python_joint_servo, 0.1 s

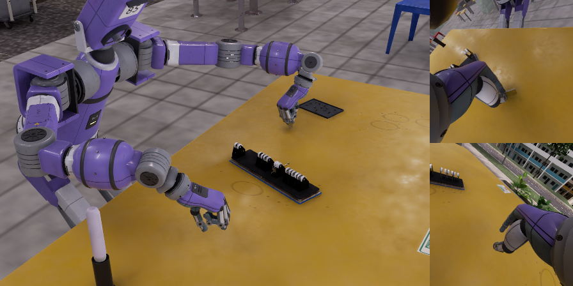R joints 120 53 -86 76 100 -47 -11, 668 -254 101, 6 13 -99, 87 49 11, 17, tips 15 24 125, 15 70 125, 6 43 74, -10 40 66. L joints 112 52 -74 40 102 -106 -129, 524 460 34, 7 13 -99, 47 87 15, 0, tips 16 -38 122, 17 -51 124, 7 -45 62, -10 -43 56. Torso joints 293. Base. Camera 1268 -1135 905, -49 73 -48, 84 54 -3
right.servo_j([2.101, 0.931, -1.506, 1.322, 1.739, -0.825, -0.186])
right.gripper.move(0.017)
right.move_thumb(0.015, 0.024, 0.125)
right.move_index(0.015, 0.070, 0.125)
right.move_middle(0.006, 0.043, 0.074)
right.move_ring(-0.010, 0.040, 0.066)
left.servo_j([1.955, 0.912, -1.291, 0.691, 1.784, -1.853, -2.255])
left.gripper.move(0.000)
left.move_thumb(0.016, -0.038, 0.122)
left.move_index(0.017, -0.051, 0.124)
left.move_middle(0.007, -0.045, 0.062)
left.move_ring(-0.010, -0.043, 0.056)
torso.move(0.293)
base.move(0.000, 0.000, 0.000)

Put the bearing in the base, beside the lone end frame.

right.move_thumb(0.015, 0.025, 0.125)
right.move_index(0.015, 0.069, 0.125)
left.servo_j([1.935, 0.959, -1.248, 0.801, 1.827, -1.792, -2.030])
left.move_thumb(0.016, -0.041, 0.122)
left.move_index(0.018, -0.048, 0.123)
